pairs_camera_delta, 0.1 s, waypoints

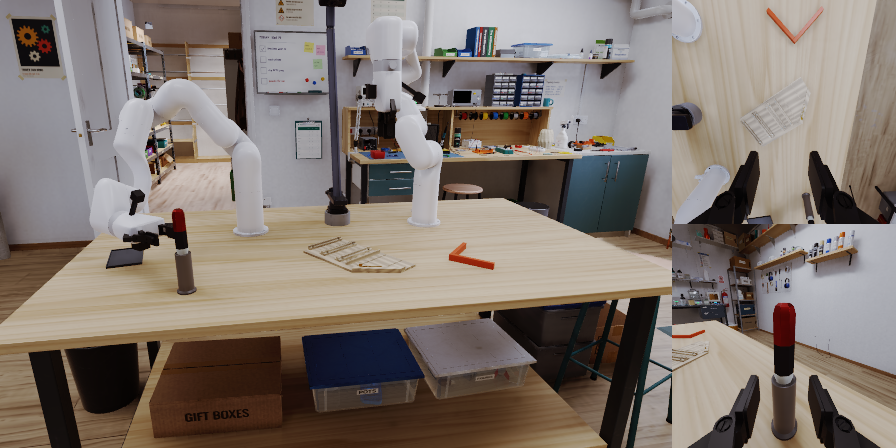R -443 29 1085, 84 16 -51, -54 25 -80, 50. L 139 -262 1179, 2 96 30, 17 29 -94, 50. Camera 1245, 0 -96 -30

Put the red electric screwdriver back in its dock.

done
